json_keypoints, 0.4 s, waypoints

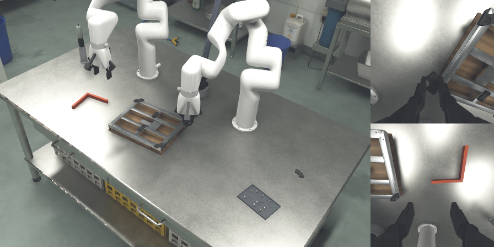R 400 -300 950, 0 0 -100, 18 -98 0, 68. L 321 173 869, 1 1 -100, 56 -83 0, 23. Camera 1370 960 1989, -60 -46 -66, -63 78 3
{"right": {"points": [399.5, -299.5, 1070.4, 392.0, -256.3, 950.3, 407.7, -343.3, 950.5]}, "left": {"points": [319.4, 172.3, 988.9, 333.0, 155.1, 869.0, 308.6, 190.7, 868.9]}}

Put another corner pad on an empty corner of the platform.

{"right": {"points": [399.3, -299.5, 1070.6, 392.0, -256.3, 950.4, 407.6, -343.3, 950.7]}, "left": {"points": [263.8, 106.0, 987.6, 277.1, 95.0, 867.6, 251.3, 117.8, 867.6]}}
